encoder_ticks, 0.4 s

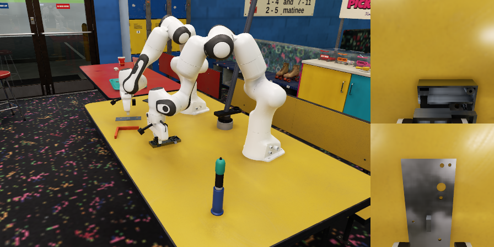R joints 54 31 -51 144 59 28 -28, 491 -412 51, 0 0 -100, -35 -94 0, 44. L joints 10 31 24 130 -31 24 59, 476 44 39, 0 0 -100, 0 -100 0, 36. Camera 1015 1326 711, -45 -81 -39, -88 48 1
2659,2406,1469,3682,2718,2368,1728,44,2156,2401,2322,3525,1696,2326,2718,36

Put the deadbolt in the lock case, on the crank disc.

2660,2405,1468,3682,2718,2367,1728,44,2150,2411,2327,3517,1700,2333,2704,26
